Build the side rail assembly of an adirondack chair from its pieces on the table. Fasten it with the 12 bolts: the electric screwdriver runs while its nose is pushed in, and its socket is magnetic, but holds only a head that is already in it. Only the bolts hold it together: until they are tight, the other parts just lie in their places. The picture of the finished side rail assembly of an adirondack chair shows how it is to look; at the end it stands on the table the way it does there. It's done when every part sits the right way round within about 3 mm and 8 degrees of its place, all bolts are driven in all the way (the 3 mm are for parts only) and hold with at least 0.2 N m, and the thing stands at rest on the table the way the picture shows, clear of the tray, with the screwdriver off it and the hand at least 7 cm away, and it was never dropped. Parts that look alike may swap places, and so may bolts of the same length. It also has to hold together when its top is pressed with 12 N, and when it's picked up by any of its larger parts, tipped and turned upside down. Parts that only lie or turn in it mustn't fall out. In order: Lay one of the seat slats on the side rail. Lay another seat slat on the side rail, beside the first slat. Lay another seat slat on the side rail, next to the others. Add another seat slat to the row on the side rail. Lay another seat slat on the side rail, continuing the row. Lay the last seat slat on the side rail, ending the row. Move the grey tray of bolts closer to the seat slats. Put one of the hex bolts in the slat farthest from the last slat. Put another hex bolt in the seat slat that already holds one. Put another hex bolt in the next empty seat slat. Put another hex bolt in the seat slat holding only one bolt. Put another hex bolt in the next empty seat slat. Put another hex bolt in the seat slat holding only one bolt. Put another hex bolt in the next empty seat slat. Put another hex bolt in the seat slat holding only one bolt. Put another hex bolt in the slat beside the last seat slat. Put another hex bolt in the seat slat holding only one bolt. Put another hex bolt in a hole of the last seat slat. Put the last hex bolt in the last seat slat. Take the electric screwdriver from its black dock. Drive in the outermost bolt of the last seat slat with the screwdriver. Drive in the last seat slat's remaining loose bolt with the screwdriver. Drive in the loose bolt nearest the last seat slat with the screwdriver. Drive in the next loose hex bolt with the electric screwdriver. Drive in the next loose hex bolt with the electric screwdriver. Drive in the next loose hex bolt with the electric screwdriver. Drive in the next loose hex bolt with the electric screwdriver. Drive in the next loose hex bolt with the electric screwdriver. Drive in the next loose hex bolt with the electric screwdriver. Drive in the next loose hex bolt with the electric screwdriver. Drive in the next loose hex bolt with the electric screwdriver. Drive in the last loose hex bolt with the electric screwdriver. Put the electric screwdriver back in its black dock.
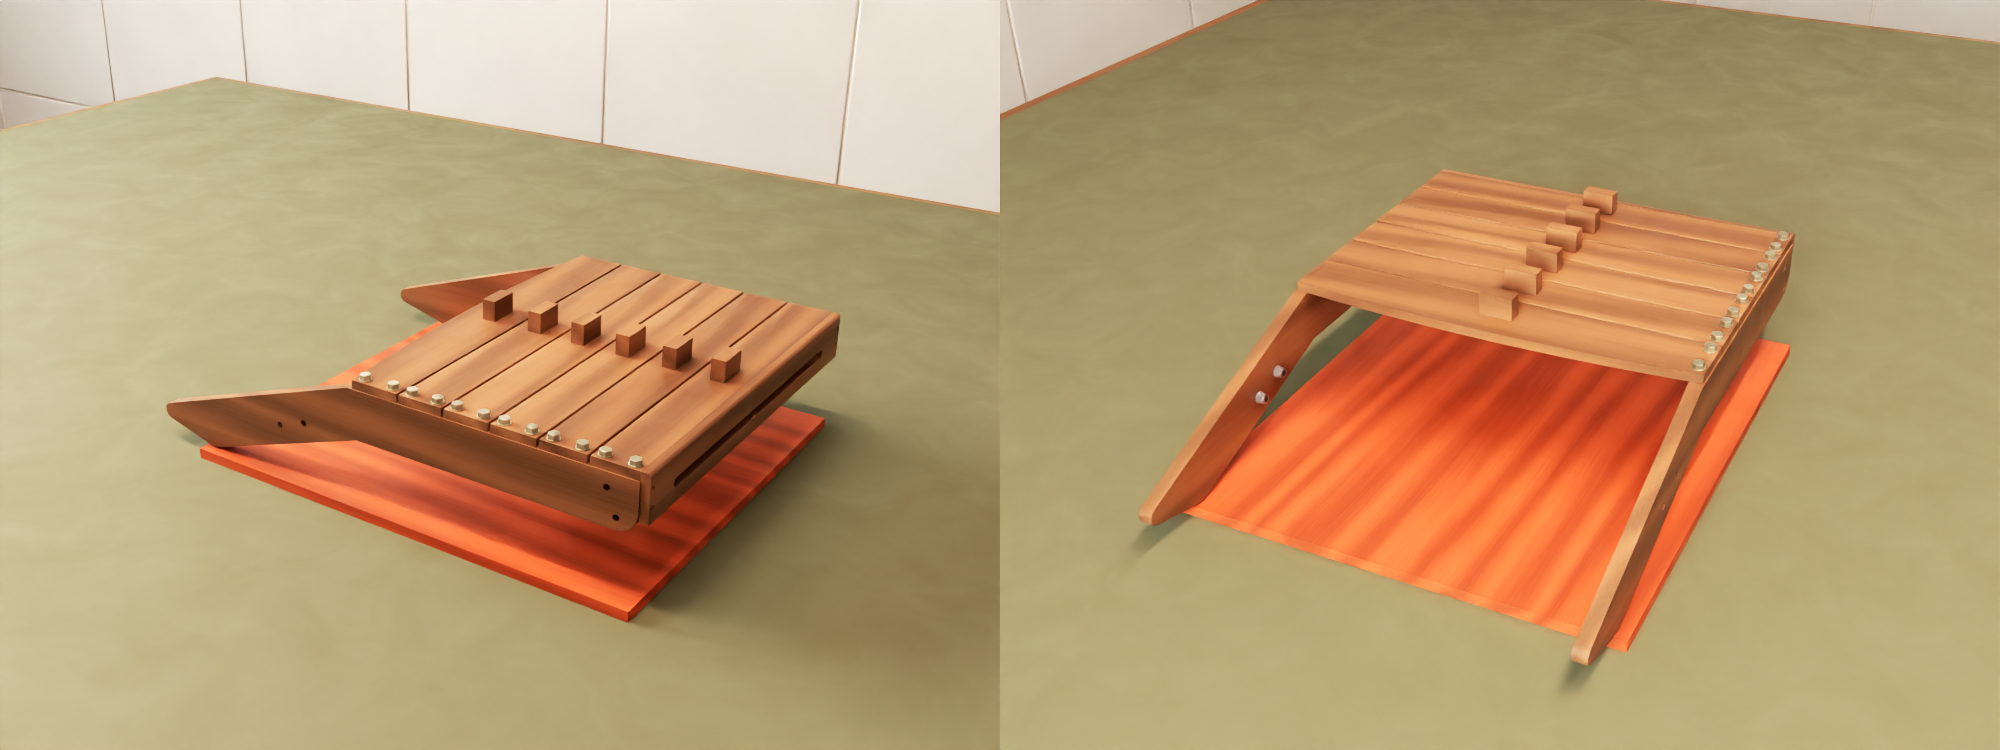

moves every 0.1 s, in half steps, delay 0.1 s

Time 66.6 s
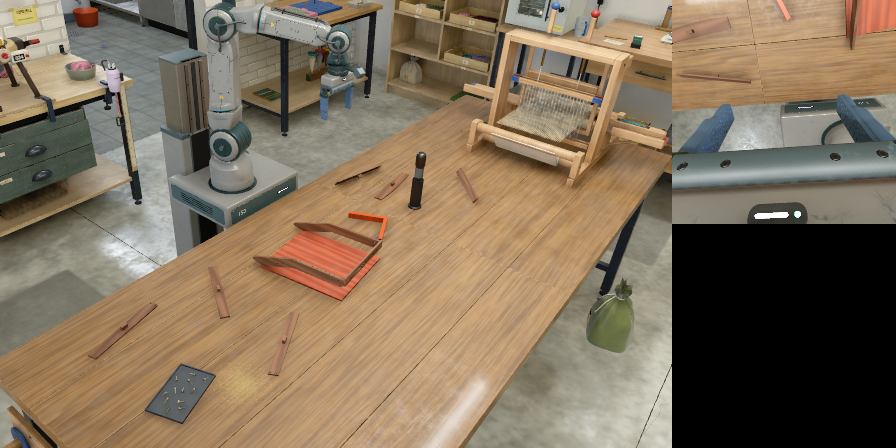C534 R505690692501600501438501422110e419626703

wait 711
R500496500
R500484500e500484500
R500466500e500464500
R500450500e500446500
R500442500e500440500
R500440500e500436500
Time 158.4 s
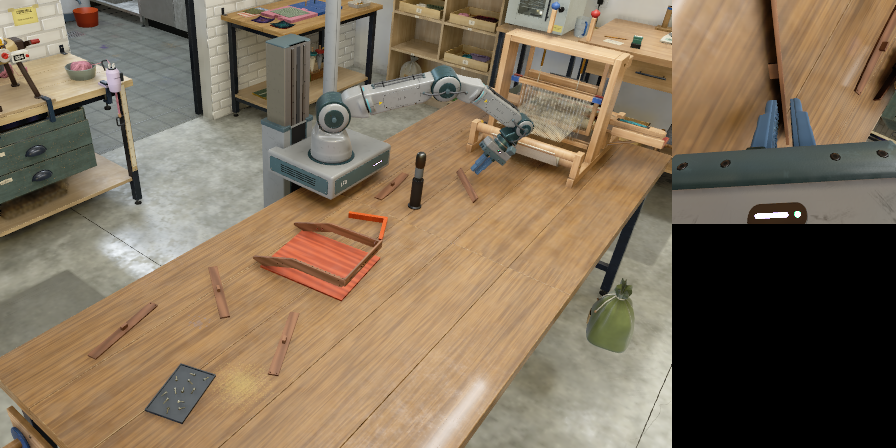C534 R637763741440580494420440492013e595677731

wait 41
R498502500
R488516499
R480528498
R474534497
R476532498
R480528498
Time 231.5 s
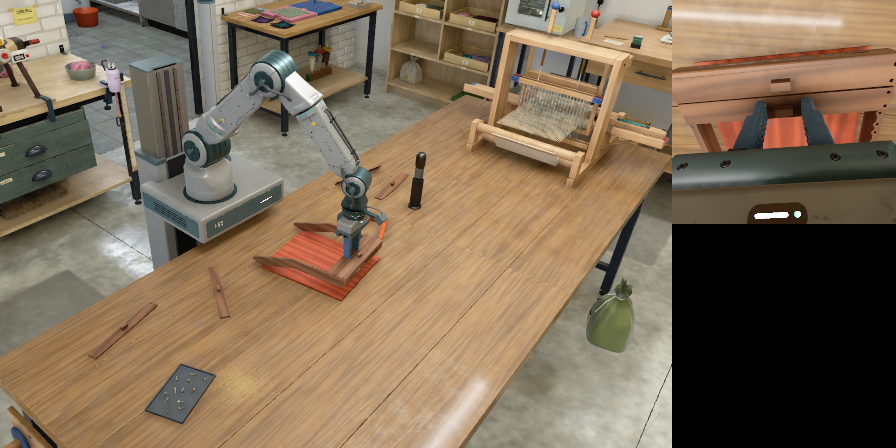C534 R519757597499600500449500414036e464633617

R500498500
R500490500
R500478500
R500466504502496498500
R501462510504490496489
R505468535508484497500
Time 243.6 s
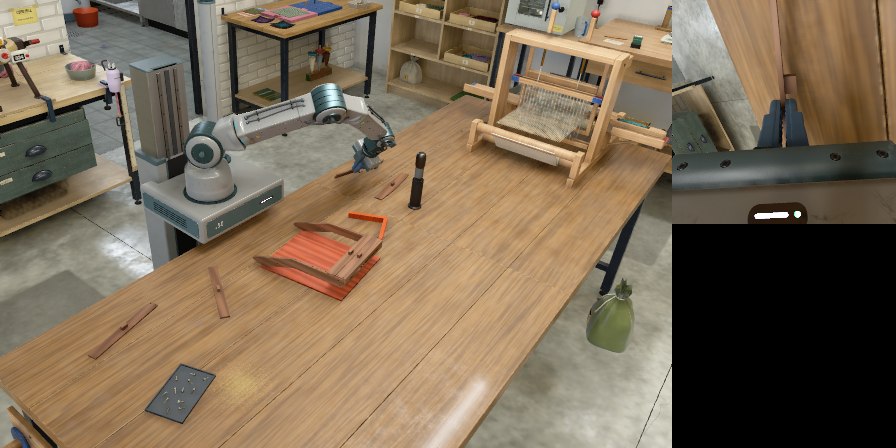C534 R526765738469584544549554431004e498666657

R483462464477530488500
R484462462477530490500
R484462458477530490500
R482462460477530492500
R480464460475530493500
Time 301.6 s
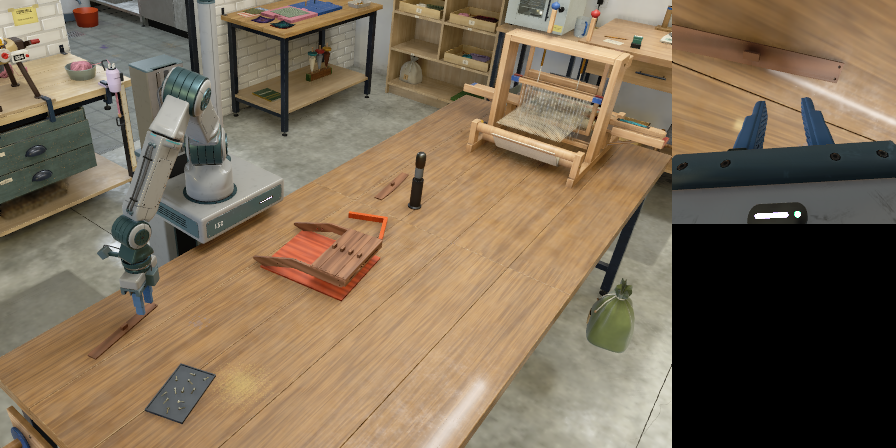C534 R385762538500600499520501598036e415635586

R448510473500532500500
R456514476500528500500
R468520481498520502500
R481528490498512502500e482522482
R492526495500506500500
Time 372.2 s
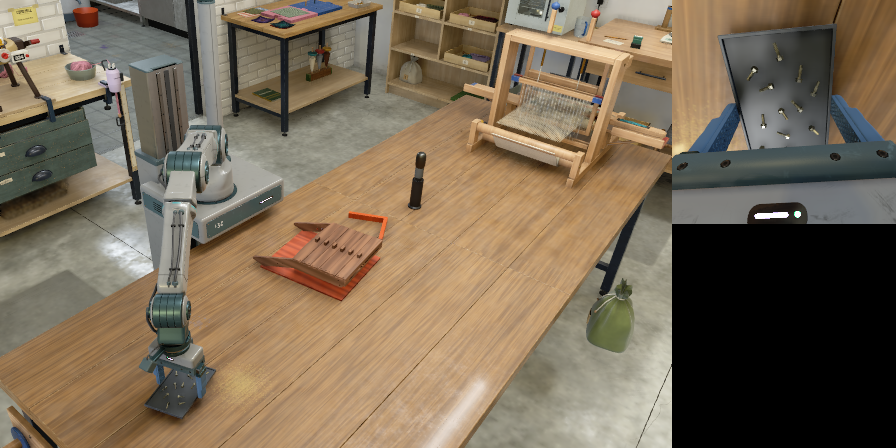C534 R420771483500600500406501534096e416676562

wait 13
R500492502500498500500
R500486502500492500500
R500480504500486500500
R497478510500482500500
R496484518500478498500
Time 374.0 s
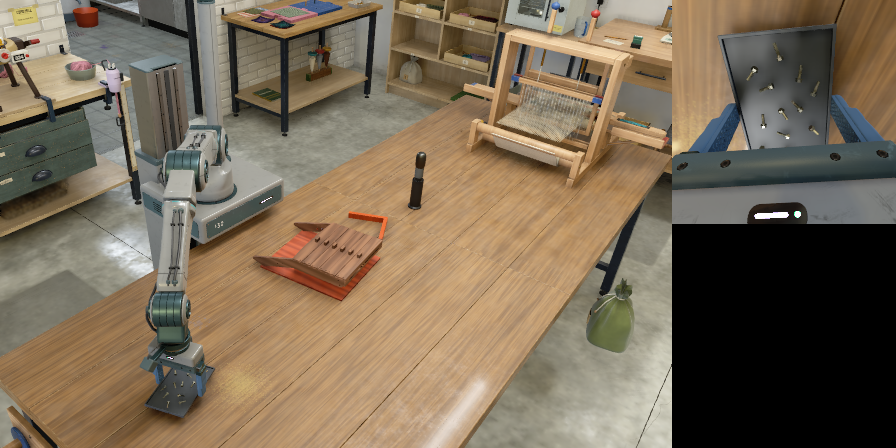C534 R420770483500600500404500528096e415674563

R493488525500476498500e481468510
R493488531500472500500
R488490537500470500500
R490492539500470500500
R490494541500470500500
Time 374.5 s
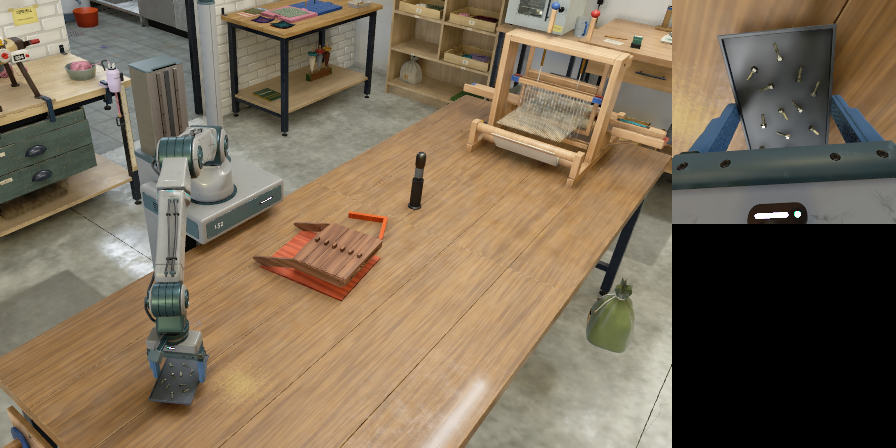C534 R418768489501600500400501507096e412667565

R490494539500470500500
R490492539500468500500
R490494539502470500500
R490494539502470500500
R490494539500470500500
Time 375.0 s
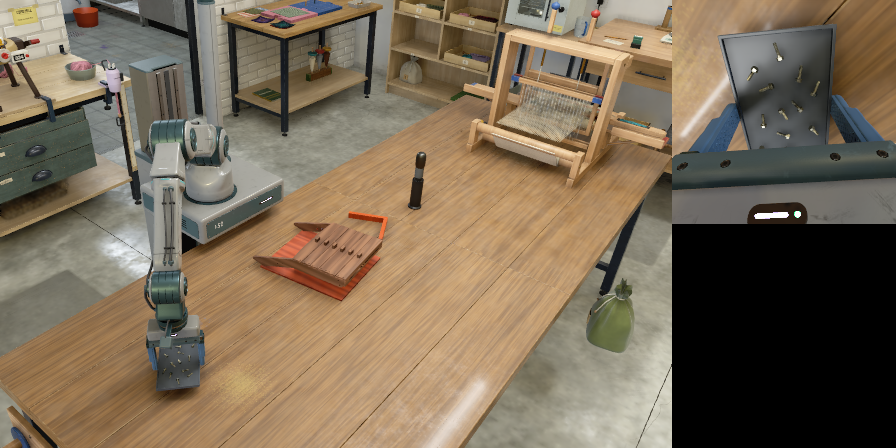C534 R416769499501600500403501477096e407657570

R490492539500468500500
R490492541500468500500
R490494539500470500500
R490494539500470500500
R490492539500470500500
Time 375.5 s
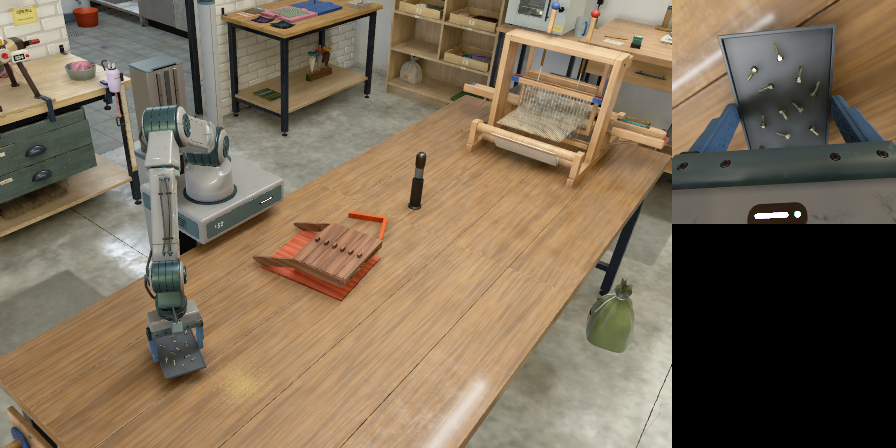C534 R413769508501600500411501454096e404652573

R490492541500470500500
R490494539500470500500
R490496541502468500500
R490496539502468500500
R490494541500470500500
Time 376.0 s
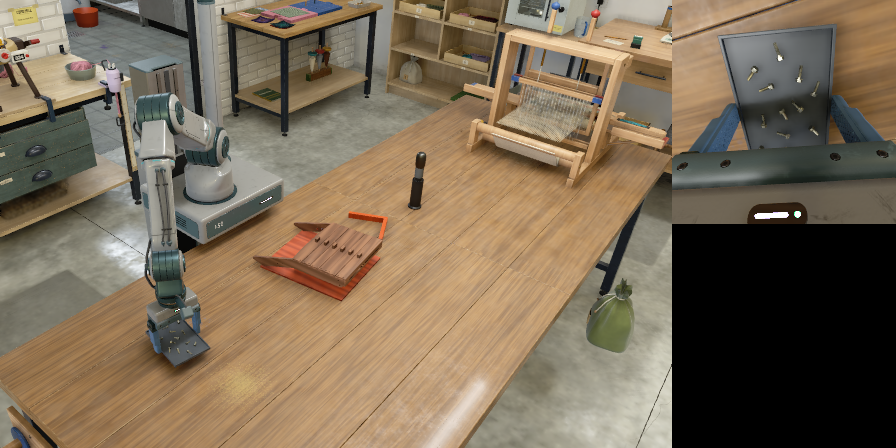C534 R411769518500600500427500431096e400646577

R490494539500470500500
R490494541500470500500
R490494537500468500500
R490494539500470500500
R490492539500470500500
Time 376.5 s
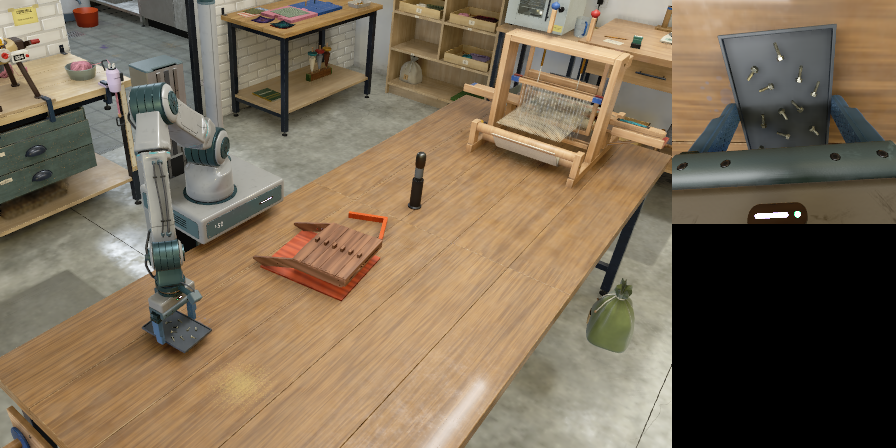C534 R408769528500600500451500413096e395641582

R490494539500470500500
R490494539500468500500
R488494539500468500500
R490494539500470500500
R490496539502470500500
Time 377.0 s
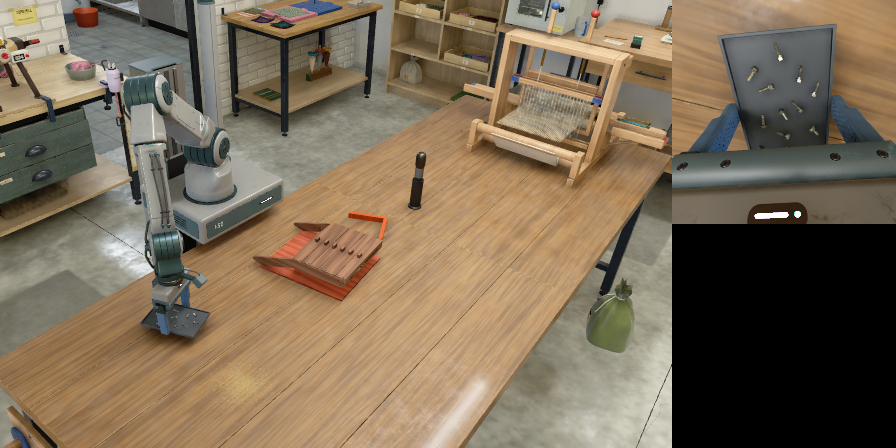C534 R405769538500600500477500403096e391638586

R490496539502470500500
R490494539500470500500
R490494539500470500500e482488516
R490494539500470500500
R490496537500470500500
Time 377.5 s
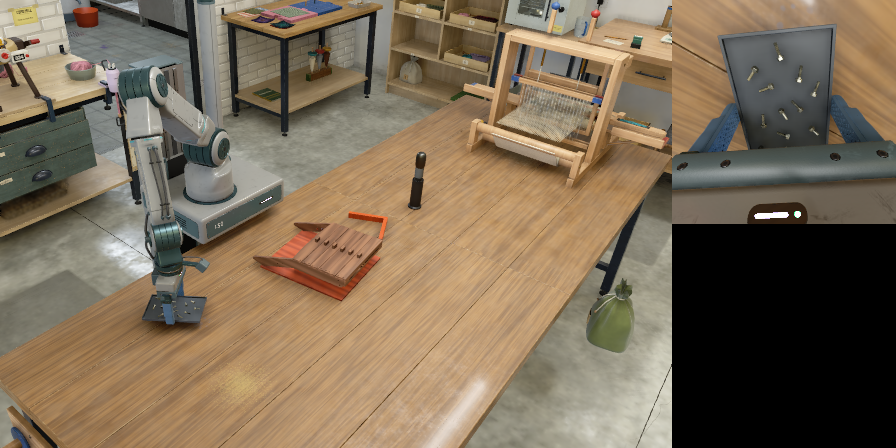C534 R403769548499600500504500400096e387635590

R492494535500472500500
R493494531500476500500
R493496529500478500500
R491498527500480500500
R494500523500482500500
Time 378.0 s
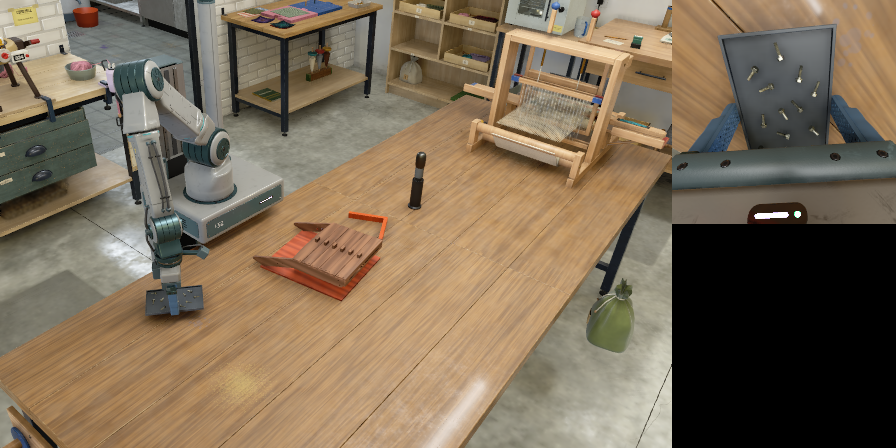C534 R401770556500600500526500403096e385633593

R494502520500484500500
R496506518500488500500
R499512510500492500500
R499512506
R500506502
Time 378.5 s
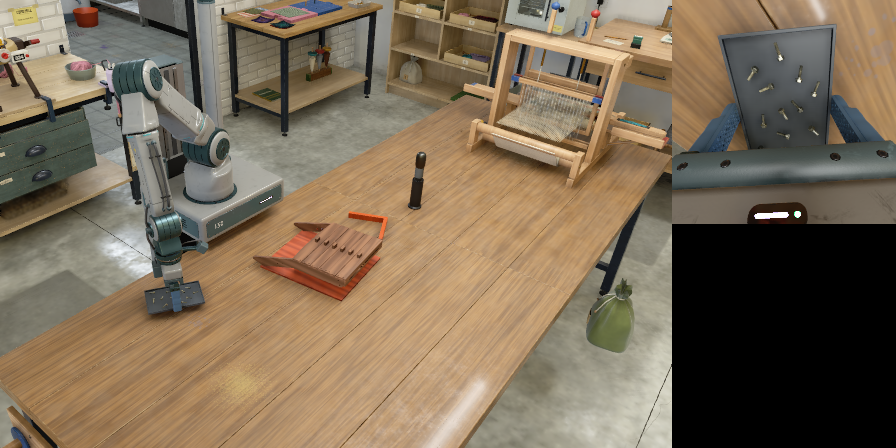C534 R400772560500600500537500407096e385634592

R500498502
hold
hold
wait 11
R500496500
R500504500
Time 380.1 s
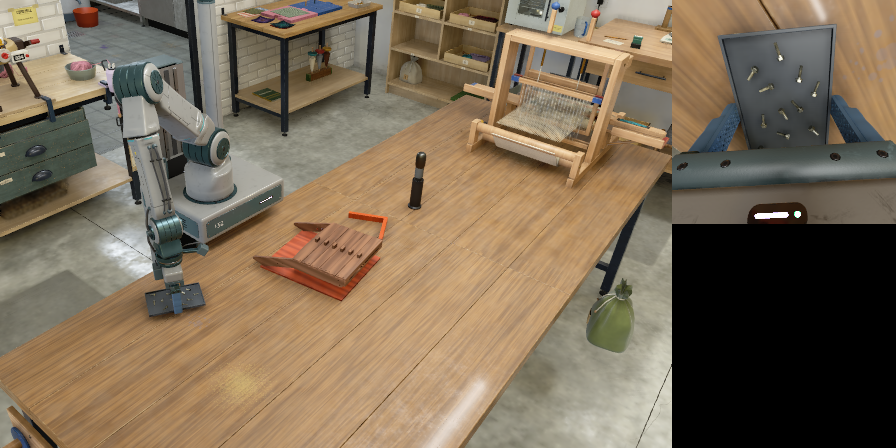C534 R400773560500600500537500407096e386634591

R500510500
R502510502
R502504500
hold
hold
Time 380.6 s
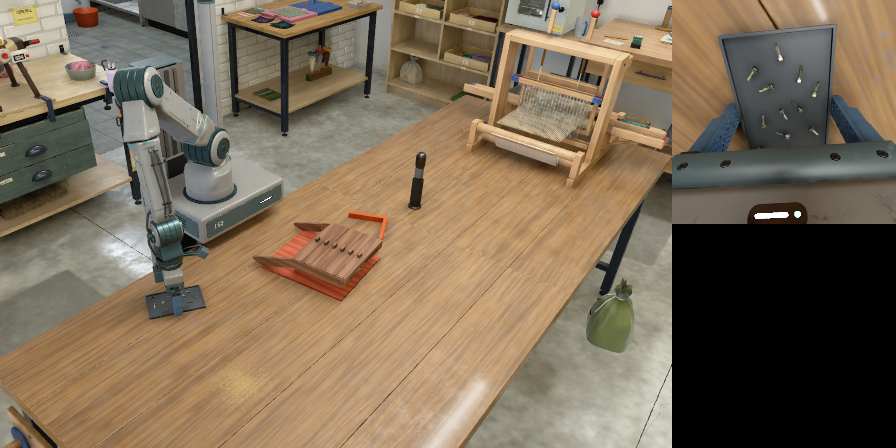C534 R400776560499600500537500407096e386636589

hold
hold
hold
hold
R500500500
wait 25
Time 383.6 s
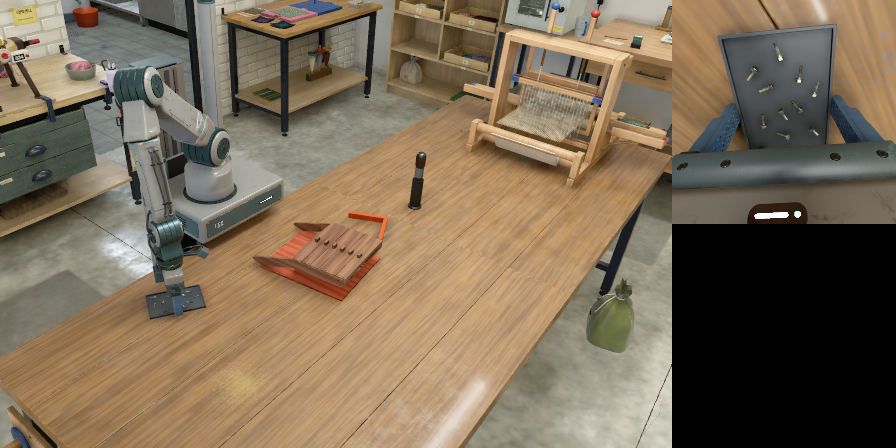C534 R400776560500600500537500407096e386636590

hold
hold
hold
hold
hold
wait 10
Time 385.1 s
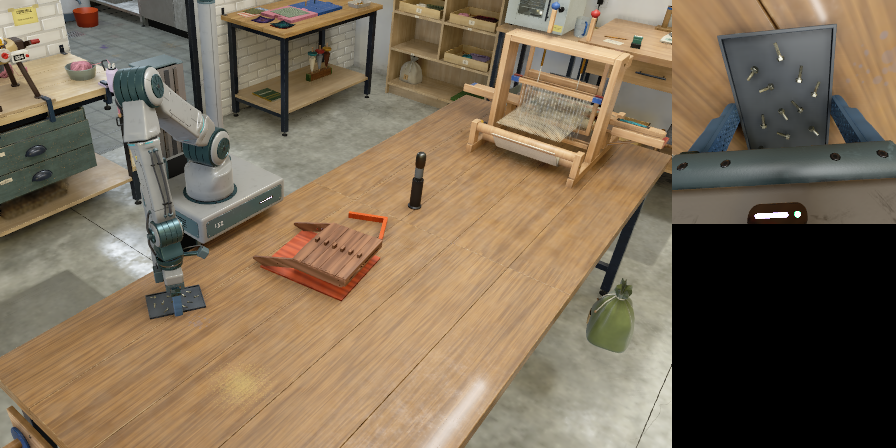C534 R400776560500600500537500407096e386636590

hold
hold
hold
hold
hold
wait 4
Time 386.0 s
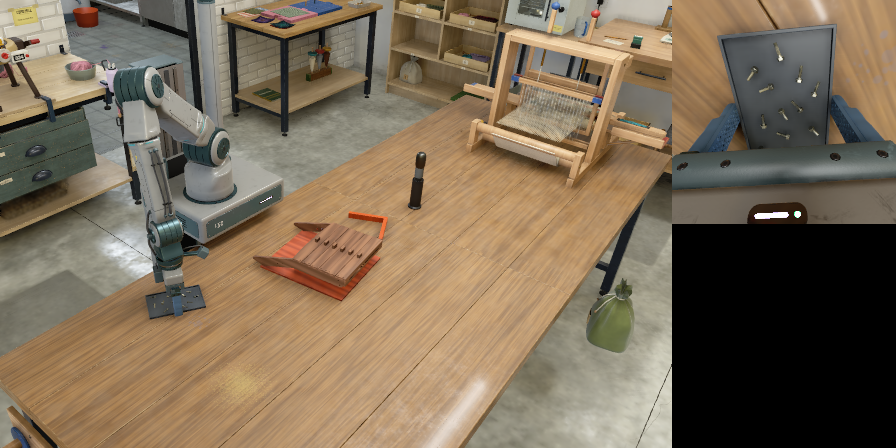C534 R400776560500600500537500407096e386636590

hold
hold
hold
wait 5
R500504500498500500514
hold
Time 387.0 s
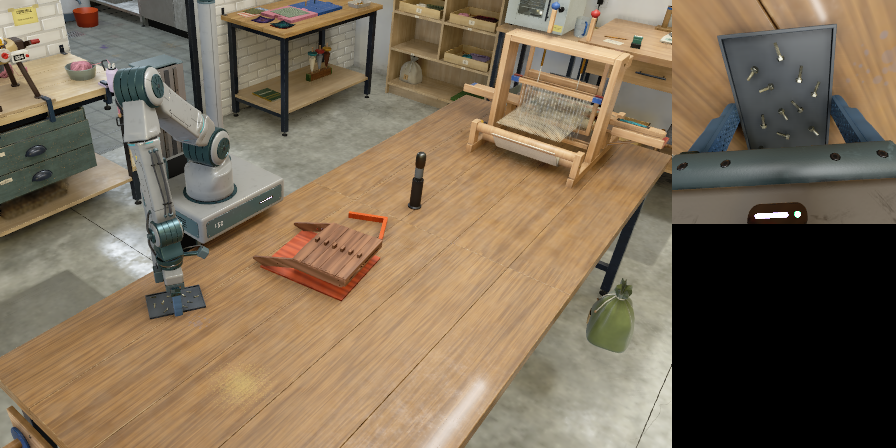C534 R400776560500600500537500407097e386636589

hold
R498496504
R500486504
R500470500498498504500
R500460500497496508488
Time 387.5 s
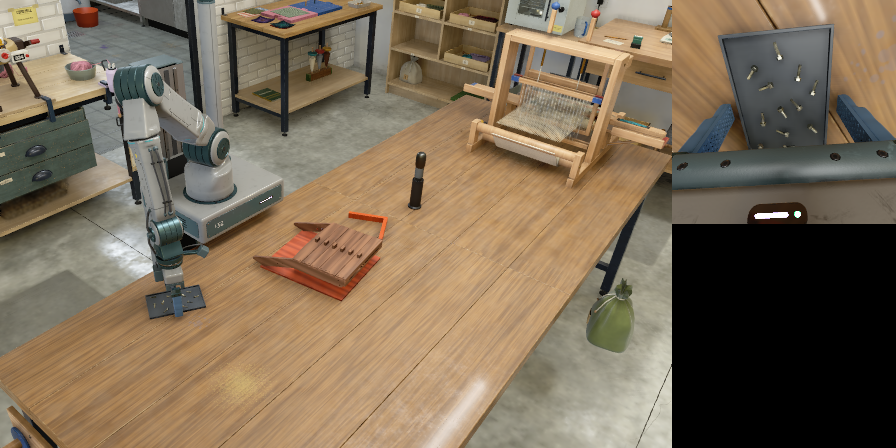C534 R400773560499600500537500407110e387634592

R503464494494490516500
R505474490490486521488
R509484487487482525500
R512490485485482527487
R512492483483482528500e629498501
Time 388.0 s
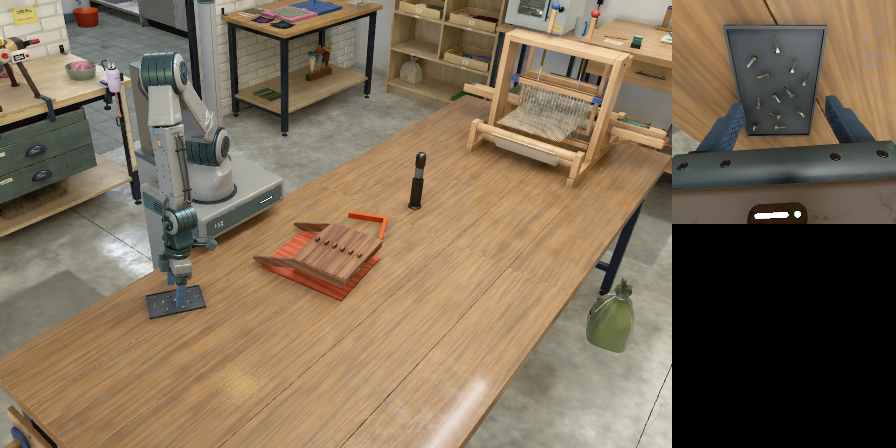C534 R401767558482598490548500412073e406628594

R514494481483480530488
R514494483481480530500
R514494483481480528488
R514494483479480528500
R512492483477480526488
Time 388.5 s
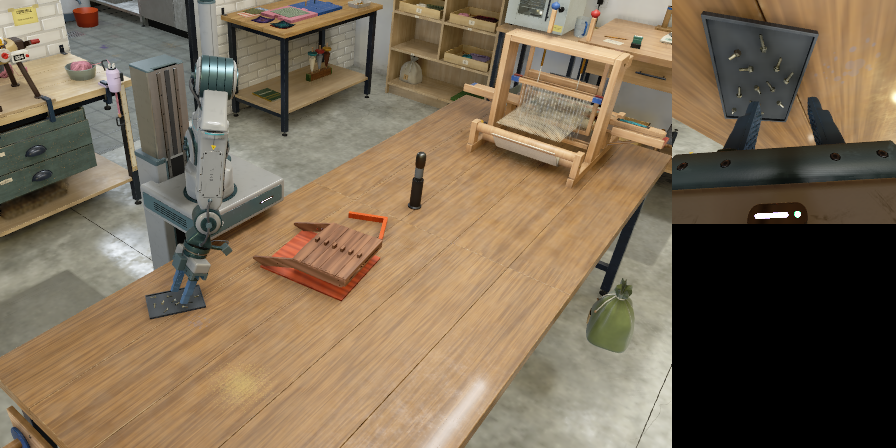C534 R405766554464589472561500421049e431629596

R514494485477480526500
R515492487478480524487
R515492489476480524500
R515492489476480524488
R515492491476482522500
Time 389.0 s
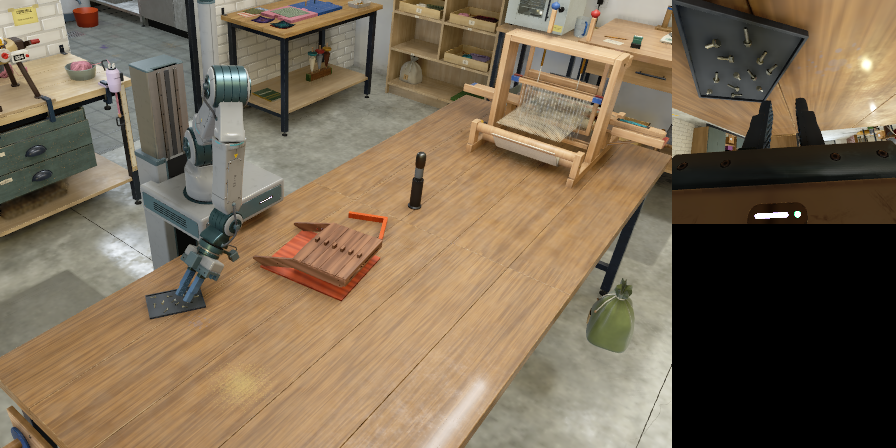C534 R409764551453570446575500434012e440636593

R515494491476482518500
R513494493479484514500
R511494493480486514500
R511494493485490511500
R509496495487492509500
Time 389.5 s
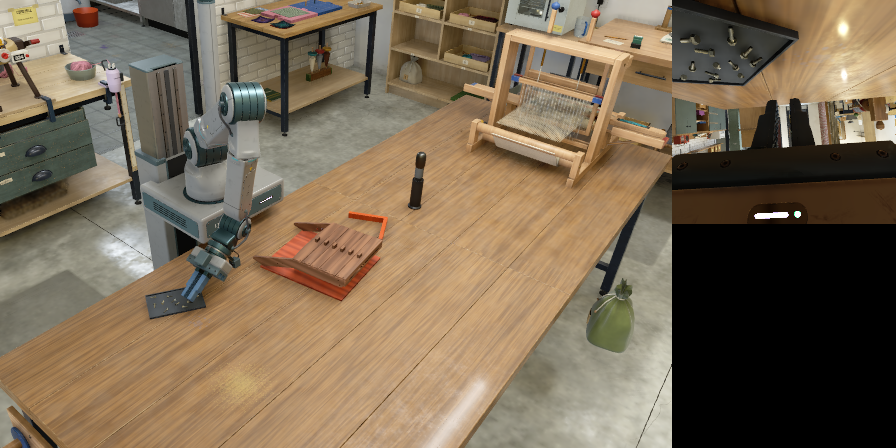C534 R412762549453554430583499444012e448642590

hold
hold
hold
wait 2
R498500500 B498500496
R490498499 B492500485
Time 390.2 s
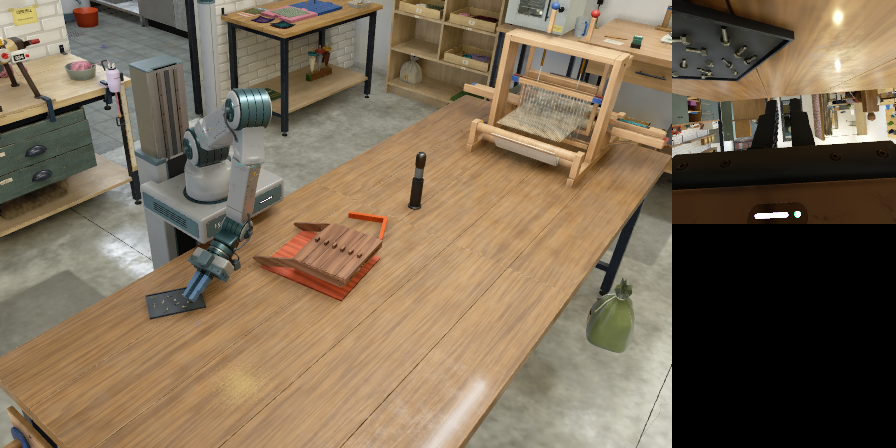C534 R413762549453550427584499446012e451646589

R474498497500504500500 B485500473
R464498498500508500500 B483500469
B489500480
R508500499500500500500 B489500493
R530502499500494500500 B482500502
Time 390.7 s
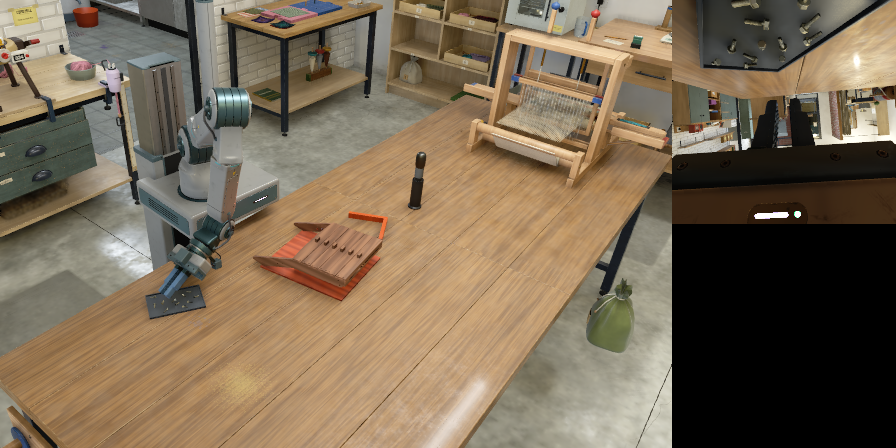C534 R395762552446550432578499437012e439646588

R530500503498492500500 B473500503
R518498506 B476500501
B487500503
R512502497502498500500 B495500513
R524502498502494500500 B497500528
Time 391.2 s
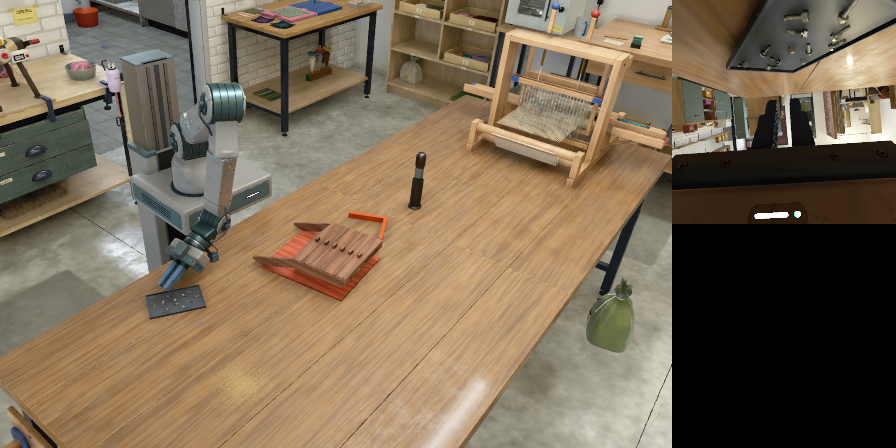C534 R394762558449549429581499441012e435646596

R538498504500490500500 B495500538
R536498506 B496500533
R510500501
R476502496500504500500
R459500492500508500500
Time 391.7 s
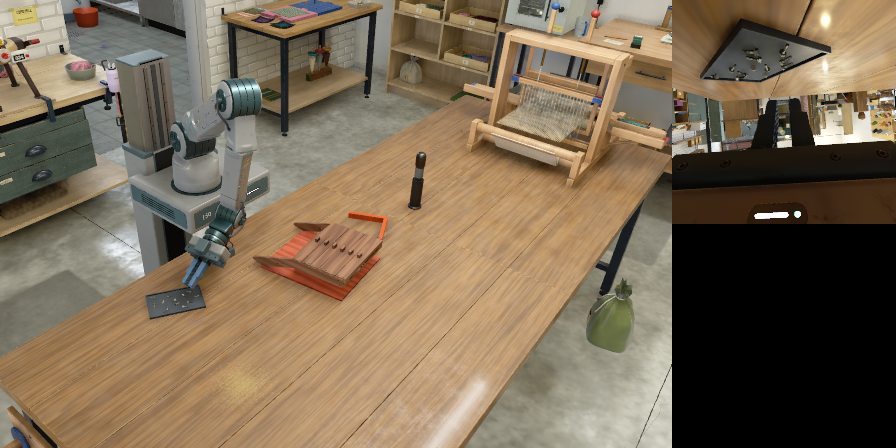C534 R410762562459550423588499453012e443645604

R466500495500508500500
R482498498500506500500
hold
R500500500500500500500
hold
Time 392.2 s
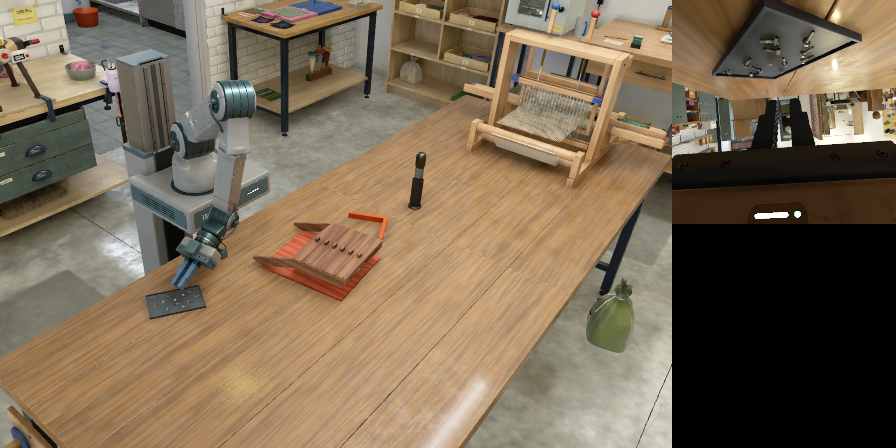C534 R403762560455550426585499448012e440646601

hold
hold
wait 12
R505500488
R513500475
R518502458
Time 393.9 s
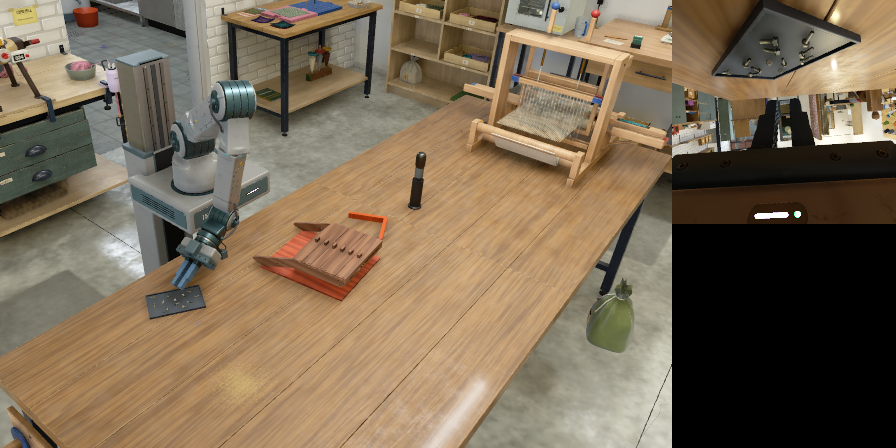C534 R403762559455550426585499448012e440646601

R521502450
R509504475
R488504519502500500500
R474512544
R472520537
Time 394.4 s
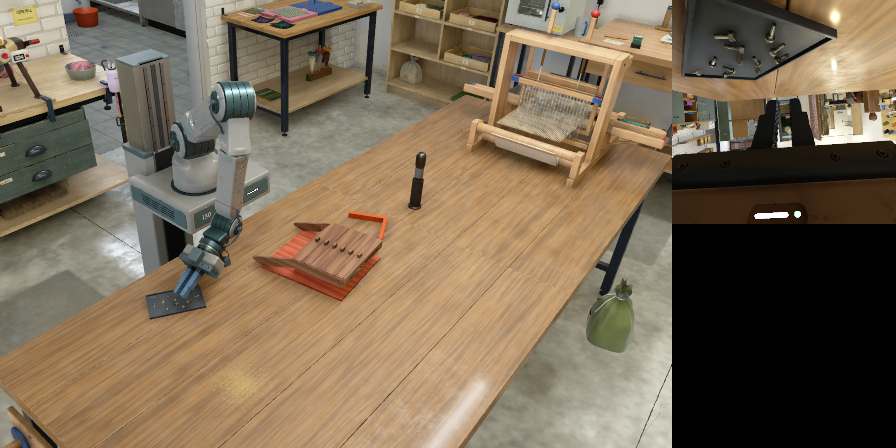C534 R405763554455550426585499448012e440646601

R480526518
R488526501
R494518495
hold
hold
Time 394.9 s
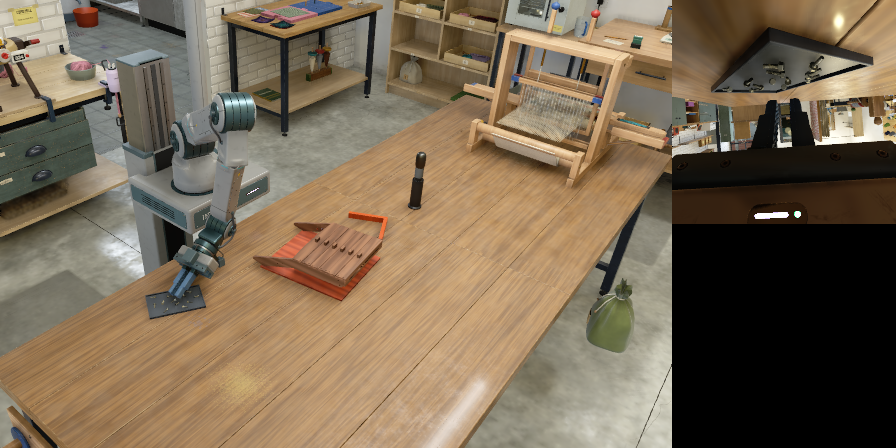C534 R401768558455550426585500448012e441652596

hold
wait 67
R498502498500502500500
R495506489500506500500
R490512479500510500500
R484516474500512502500
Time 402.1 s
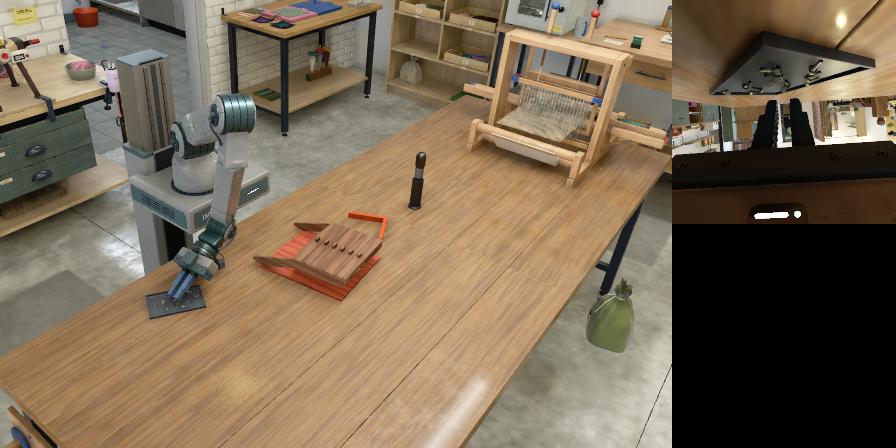C534 R400769557453550427584500446012e441653596

R483518472498510502500
R484516476498506500500
R486512480
R491508489
R498506496
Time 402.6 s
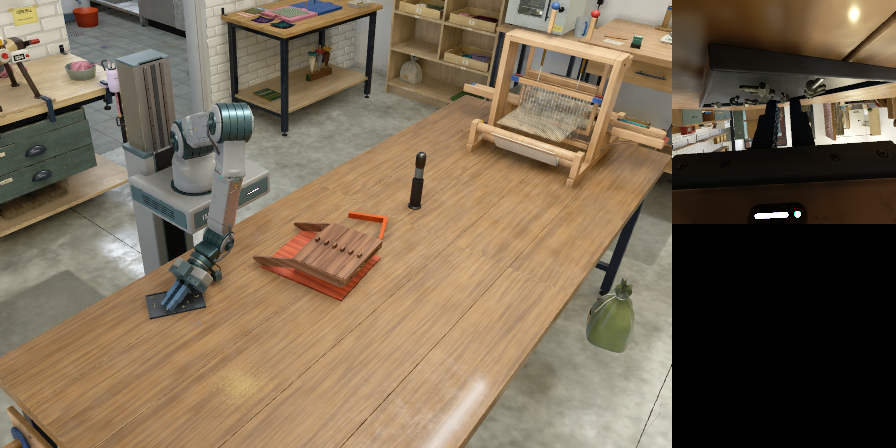C534 R396773550449549430581499441012e439657592

hold
hold
hold
R500502500502500500488
hold
R500502500
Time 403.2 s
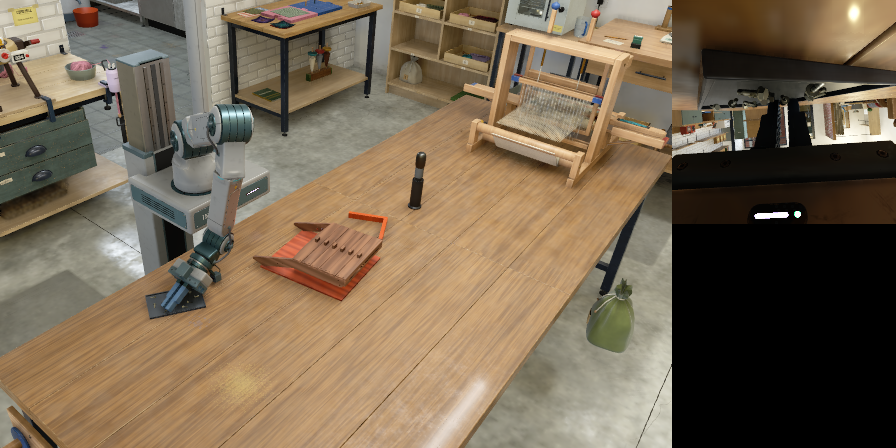C534 R396773550449549430581500441006e439658592

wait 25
R502500500502502498500
R506488503507504495500
R518476506511508491500
R537466510515514489500
R561466512520516486500
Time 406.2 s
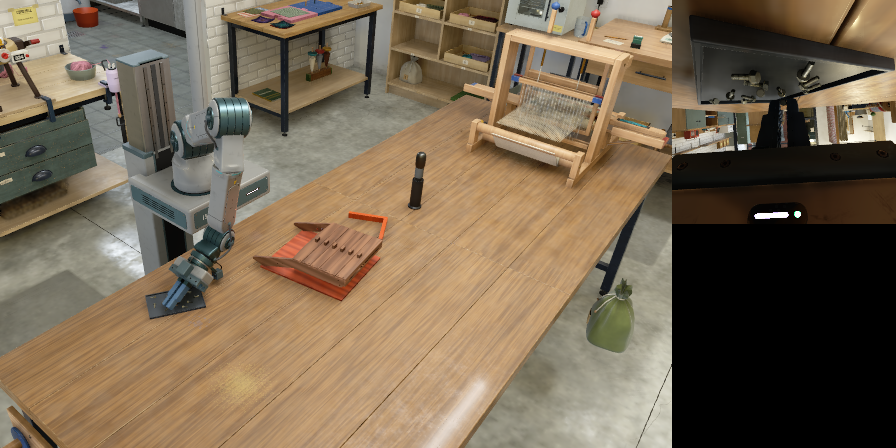C534 R398770551448555434578500438006e438649597

R583464514522518484500
R593464517522518480500
R601468518524520478500
R601474518524520476500e473462525
R601484518522520476500
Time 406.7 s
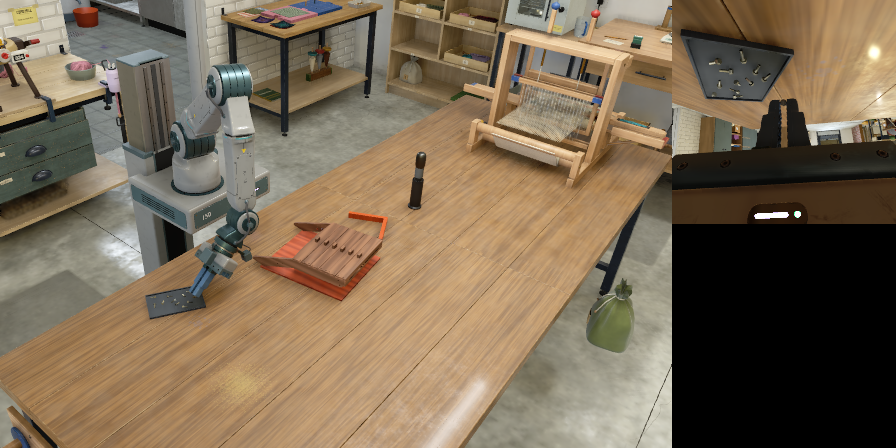C534 R418762555449572452569501427006e437637608

R597492518522522476500
R595498518523522474500
R593500517521522474500
R593500517519522474500
R593498517519522474500
